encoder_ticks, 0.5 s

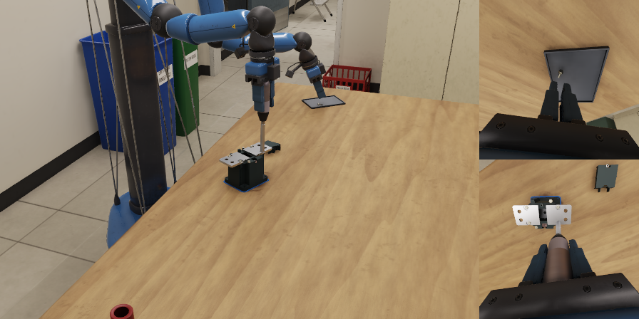R joints -17 48 54 0 -98 3, 680 -36 233, 6 1 -100, -23 97 -1, 35. L joints 42 0 93 -4 -71 10, 393 525 49, 23 30 -93, -79 61 0, 10. Torso joints 736. Base. Camera 1642 -910 737, -69 56 -46, 64 77 -2
1857,2593,2668,2043,928,2087,35,2530,2050,3103,2003,1235,2167,10,736,0,0,2048

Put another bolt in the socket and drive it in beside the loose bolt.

1858,2590,2660,2044,940,2088,26,2529,2051,3101,2003,1235,2168,10,736,0,0,2048
